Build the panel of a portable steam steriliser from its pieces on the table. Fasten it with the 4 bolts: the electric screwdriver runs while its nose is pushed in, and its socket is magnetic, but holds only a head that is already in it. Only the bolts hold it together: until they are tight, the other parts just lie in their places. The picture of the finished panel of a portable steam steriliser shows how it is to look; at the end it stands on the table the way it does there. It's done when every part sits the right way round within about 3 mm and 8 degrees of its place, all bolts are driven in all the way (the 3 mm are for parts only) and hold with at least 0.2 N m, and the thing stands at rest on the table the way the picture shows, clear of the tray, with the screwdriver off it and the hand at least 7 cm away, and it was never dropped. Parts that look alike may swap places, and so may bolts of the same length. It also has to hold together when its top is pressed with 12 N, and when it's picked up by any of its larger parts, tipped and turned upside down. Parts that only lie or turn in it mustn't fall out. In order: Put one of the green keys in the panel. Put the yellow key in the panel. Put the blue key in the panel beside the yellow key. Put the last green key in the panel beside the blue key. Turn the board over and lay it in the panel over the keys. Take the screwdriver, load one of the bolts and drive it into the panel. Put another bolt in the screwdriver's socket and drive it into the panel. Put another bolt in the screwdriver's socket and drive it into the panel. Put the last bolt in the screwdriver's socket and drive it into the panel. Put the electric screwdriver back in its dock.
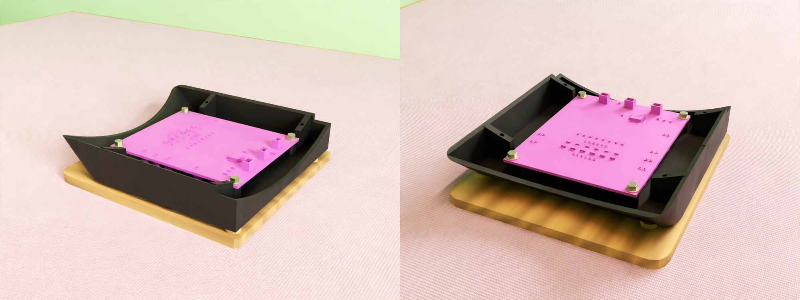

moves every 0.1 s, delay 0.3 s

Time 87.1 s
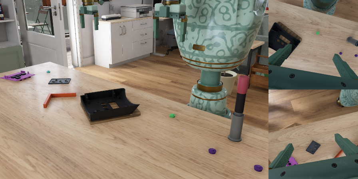C523 R438567638500600500575500434110e494466642 L537557503499600500575501434110e590493455

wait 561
R501500499500497500500
R502501497500493500500
R503502493500487500500
R503503490500481500494 L501499500
R503503489500478500500
R504504488500477500500
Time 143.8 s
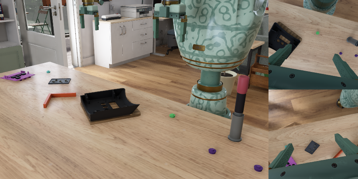C523 R438567637500600500579500438110e494466642 L537557503499600500575500434110e590493455

R504505488500476500500
R503505488500476500494
R504505487500477500500
R505505487500477500500
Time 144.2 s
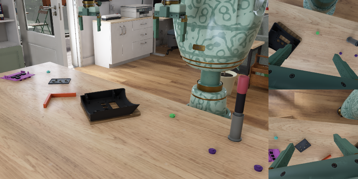C523 R440569632500600500594500466104e494466642 L537557503499600500575500434110e590493455

R505505487500476500500
R504505487500476500495
R504504487500477500500
R505504487499477500500
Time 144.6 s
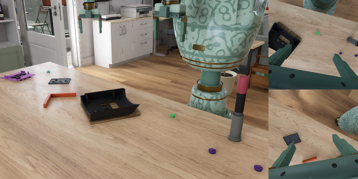C523 R441571626500600500600500502098e493467642 L537557503499600500575500434110e590493455

R505504487499476500500
R504504488500476500494
R504504488500477500500
R505504488500477500500
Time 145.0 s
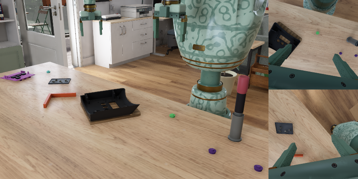C523 R443573620500600500592500538093e492469642 L537557503499600500575500434110e590493455

R504504488500476500500e498506502
R503504488500476500495
R503504488500477500500
R504505488500477500500
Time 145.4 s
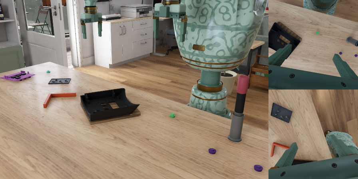C523 R445575615500600500572500569087e491470642 L537557503499600500575500434110e590493455

R504505487499476500500
R504504487500476500494
R504504487500477500500
R504504487500477500500
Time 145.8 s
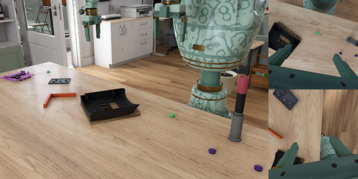C523 R447577609500600500543500590082e489473642 L537557503499600500575500434110e590493455

R504504489500477500500
R505504489499476500495
R505504489499476500500
R504504489500476500500
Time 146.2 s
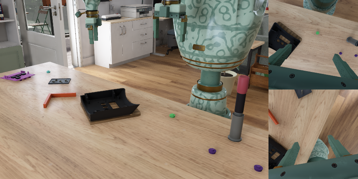C523 R449579603501600500507500600076e487476641 L537557503499600500575500434110e590493455

R504505488500477500500
R505505488500477500494
R505504488500476500500
R504504488500476500500
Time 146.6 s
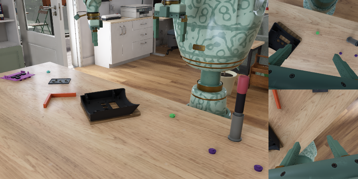C523 R451581599501600500470500596071e486478640 L537557503499600500575500434110e590493455

R504505488499476500500
R504505487499477500495
R504504487500477501500
R504504488500476500500
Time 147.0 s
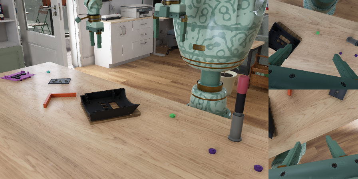C523 R453584593501600500438500579065e484481639 L537557503499600500575500434110e590493455

R504504487500476500500
R504505487500477500494
R504506487499477500500
R504505488499476500500
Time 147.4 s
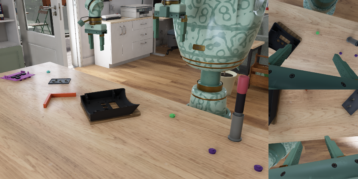C523 R455586588501600500414501551060e482485637 L537557503499600500575500434110e590493455

R504505488500476500500
R504505487500476500495
R503505487499477500500
R503505487499476500500
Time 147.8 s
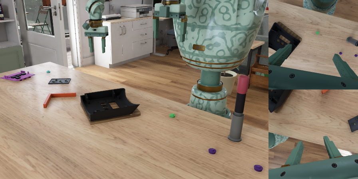C523 R457588583501600500401501517054e479490636 L537557503499600500575500434110e590493455

R504504488500476500500
R505504488500477500494
R504504487499477500500
R503504487499477500500
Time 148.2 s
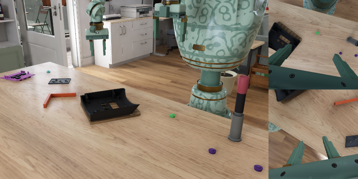C523 R458591577501600500402500480049e476490629 L537557503499600500575500434110e590493455

R504504487500477500500
R505503489500478500497
R504502492500483500507
R502501495500488500500
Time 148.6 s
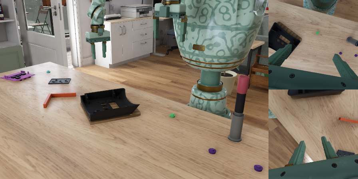C523 R460593572500600500415500447043e473488622 L537557503499600500575500434110e590493455

R501500497
R501500499499498500500
hold
hold
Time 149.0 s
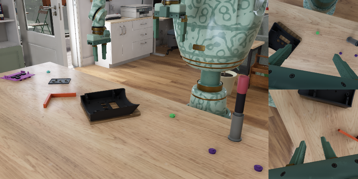C523 R461594568500600500433500426040e472486616 L537557503499600500575500434110e590493455

hold
R500499500
hold
hold
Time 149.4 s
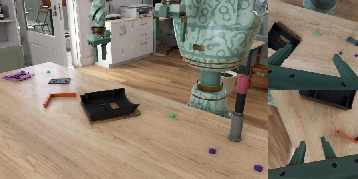C523 R461594568500600500434500425040e472486616 L537557503499600500575500434110e590493455

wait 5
L498500500500501501500
L495501500501502503500
L491502500502504505500e502504498
L487502499502505507500
L484502499502507509500e503507497
L480502498502509512500
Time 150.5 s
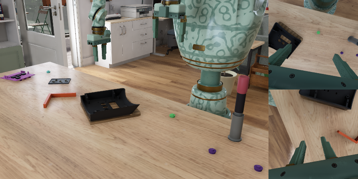C523 R461594568500600500434500425040e472486616 L536557503497600501574502433110e590494455

L476501497501510514500e505511495
L472500496501512516500e505511495
L470498494500514518500
L467496492498515521500e509516494
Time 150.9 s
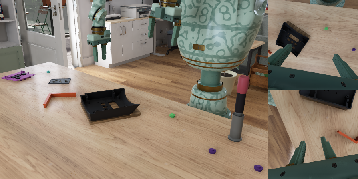C523 R461594568500600500434500425040e472486616 L529558502484599504565514426110e592498453

L466494490495516523500
L466491489493517525500e510518494
L465488487490519527500
L467484484486520529500
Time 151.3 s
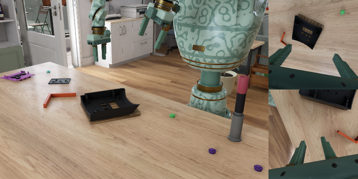C523 R461594568500600500434500425040e472487616 L515558500460591509543527414110e594504451

L471482482482519530500
L475480482477519530500
L479479482472519531500
L485479482469518531500e518524498
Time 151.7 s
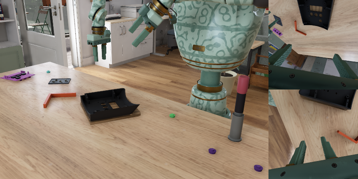C523 R461594568500600499434500425040e472487616 L500553493431572512506522403110e599513449

L491480484465518530500e520526499
L498483486461517530500
L505488490458516529500e521526500
L511493493454515528500
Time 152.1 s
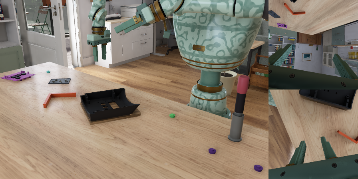C523 R461594568500600500434500425040e472487616 L490544485410541512477477406110e606521447

L515500496452514525500
L520509498450514523500
L524519498450515520500
L526530497451515516500
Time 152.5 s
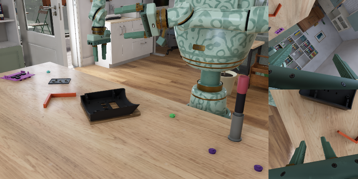C523 R461594568500600500434500425040e472486616 L492538481403511520480417448110e614531447

L529540494450516512500
L533548488451517507500
L537555481453518502500e519492493
L541560473456519497500e519490494
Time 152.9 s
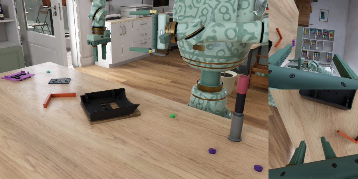C523 R461594568500600500434500425040e472486616 L502546480407505536504403524110e624537447

L546562465458519492500e518487494
L551559457461518489500
L555555452465517487500e517486494
L560550447468517484500
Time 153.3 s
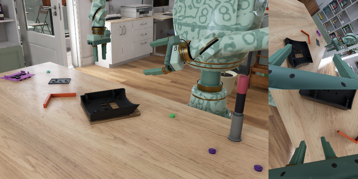C523 R461594568500600500434500425040e472486616 L518570473418533547522443579110e633534445

L562544446471516482500e515488496
L561535447475514482500
L562529449478512481500e513490498
L559521453481511482500
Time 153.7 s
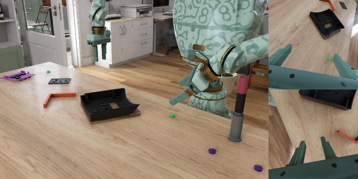C523 R461594568500600500434500425040e472486616 L542595453441571538539485591110e641528443

L557516457484509482500e511492499
L551510462486507484500
L545506467488506486500
L538503472491505488500e506495500
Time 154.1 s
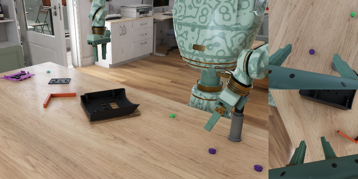C523 R461594568500600500434500425040e472486616 L570609432469593519555501583110e647524442

L531501478493503490500
L524500485495502492500
L516499490497502494500
L508499495498501497500
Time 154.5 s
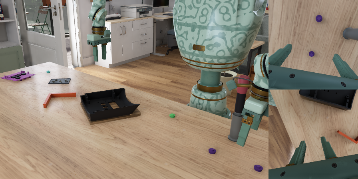C523 R461594568500600500434500425040e472487616 L590612417491599505564502577110e652522442

hold
hold
hold
L500500500
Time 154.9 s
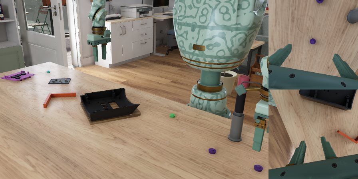C523 R461594568500600500434500425040e472486616 L598612412500600500566501575110e653520442

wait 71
L500499500500500500488
L500502500
L500506500500500500460
L501511501500500500471
L500517501500500500467
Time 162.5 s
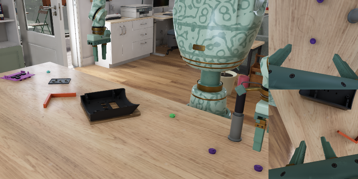C523 R461594568500600500434500425040e472486616 L598612412500600499566501575110e653520442

L500521499
L501523499500500500479
L500523499
L500522500
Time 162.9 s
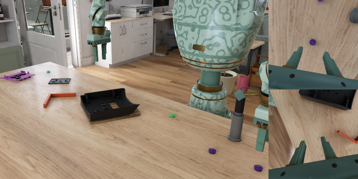C523 R461594568500600500434500425040e472486616 L598617412500600499566501575039e651523442

L500519500
L499516500499500500500
L499513500
L500509500
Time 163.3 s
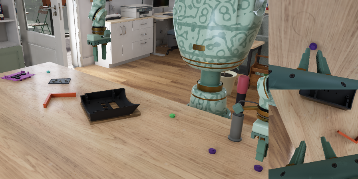C523 R461594568500600500434500425040e472486616 L598628412500600500566500575018e646529444

L501506500
L500504501
hold
L500501500
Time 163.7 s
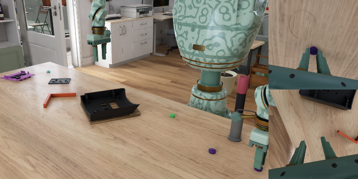C523 R461594568500600500434500425040e472486616 L598634412500600499566500575018e643533445

L500500500500500500482
hold
hold
hold
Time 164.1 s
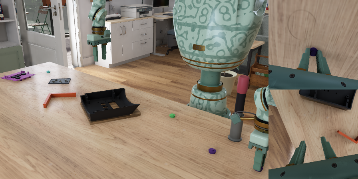C523 R461594568500600500434500425040e472486616 L598635412500600499566501575018e643534445

hold
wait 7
L500495500
L500488500
L501477500
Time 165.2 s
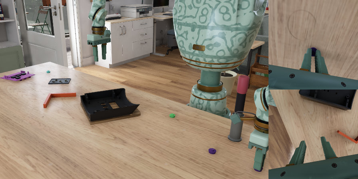C523 R461594568500600500434500425040e472486616 L597635412500600499566501575011e643534445

L501467499
L501459499
L501455500
L500452501
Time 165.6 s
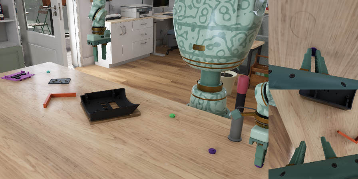C523 R461594568500600500434500425040e472486616 L598630412500600499566501575011e645530444

L500450501
L500451501
L500453501
L499462500
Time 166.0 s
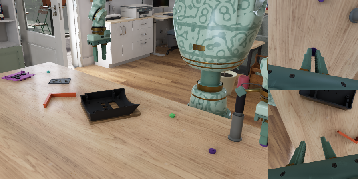C523 R461594568500600500434500425040e472486616 L598610412500600498566501575011e653519442

L499475501
L500486501
hold
hold
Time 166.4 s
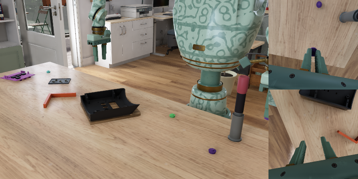C523 R461594568500600500434500425040e472486616 L598590412500600498566501575011e659511442

hold
hold
hold
B500497500
B500491500
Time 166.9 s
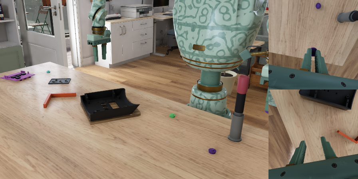C523 R461594568500600500434500425040e472486616 L598587412500600499566501575011e659509442

B500483501
B499475501
B499468501
B499461501
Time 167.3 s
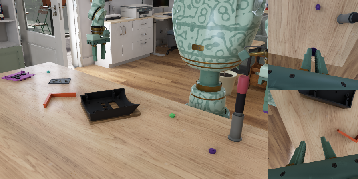C523 R460594569500600500434500425040e470486617 L596587414500600499566501575011e658509443

B499456501
B499451501
B499448501
B500448501
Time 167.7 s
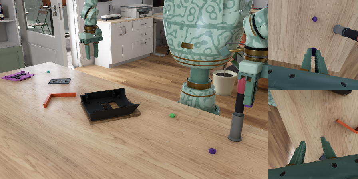C523 R448594579500600500434500424040e460486626 L585587424500600499566501575011e648509453

B500446502
B499447502
B499451501
B499453501
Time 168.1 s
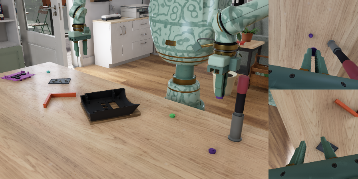C523 R431594594500600500435500424040e443486640 L568587439500600499566501575011e632509468

B499458501
B499464501
B500471501
B500478501
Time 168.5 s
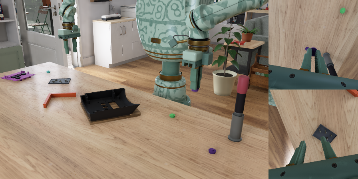C523 R415594608500600500435500424040e427486655 L553587454500600499565501576011e616509483

B499486500
hold
hold
hold
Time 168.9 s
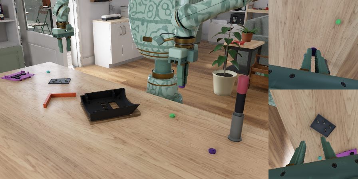C523 R406594615500600499435500424040e416486663 L544587462500600499565501576011e606509492

hold
hold
hold
hold
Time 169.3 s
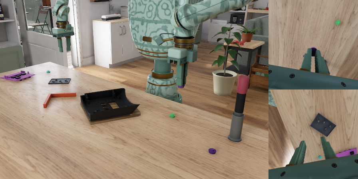C523 R406594616500600500435500424040e416486664 L544587462500600499565501576011e605509493

hold
hold
hold
hold
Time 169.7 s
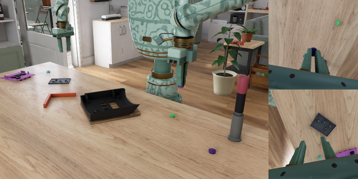C523 R406594616500600500435500424040e416486664 L544587462500600499565501576011e605509493

hold
R500504500 L500504500e500506500
R500511500 L500511500e501514499
R500517500e498510492 L500518500e502522499
R500522500e497513490 L500523500e502528498
